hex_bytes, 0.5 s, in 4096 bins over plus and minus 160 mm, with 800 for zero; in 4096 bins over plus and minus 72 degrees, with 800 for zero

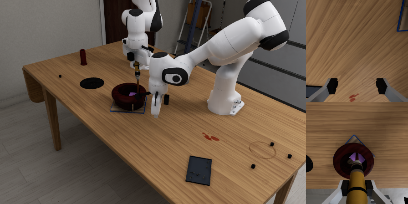R -65 632 1368, 2 100 1, 66 -1 -75, 29. L 41 746 1119, 0 100 0, 14 0 99, 71. Camera 859, 1 53 85, 100 -3 0

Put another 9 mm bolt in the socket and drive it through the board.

8118267FF800800800FFF8008008008008008001E1
